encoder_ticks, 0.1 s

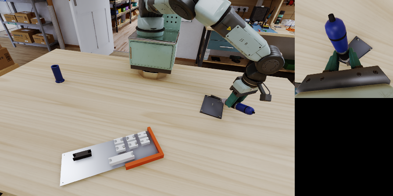R joints -26 76 52 77 -54 65 -127, 301 416 829, -16 -11 -98, 55 -84 1, 32. Camera 897 161 1247, -77 -16 -61, -23 97 3
1749,2916,2644,2926,1432,2787,603,32

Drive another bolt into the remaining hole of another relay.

1751,2919,2642,2927,1427,2786,588,0
